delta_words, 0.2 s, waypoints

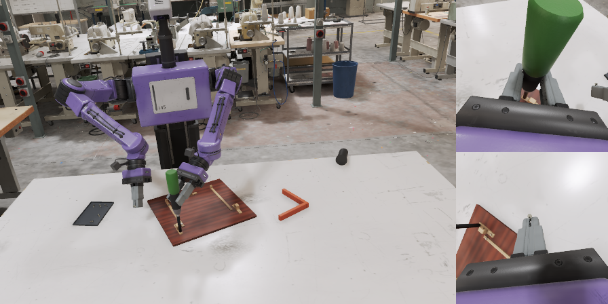R -368 730 1153, 2 83 -56, -90 26 35, 2. L -216 661 1062, -54 49 -68, -78 0 62, 31. Base. Camera 1562, -3 43 90, 100 7 0

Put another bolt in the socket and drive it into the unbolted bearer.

R right 31 near 15 tipnear 7 ccw 10 tipleft 6 close 1 L left 1 down 7 near 1 tipaway 0 close 31
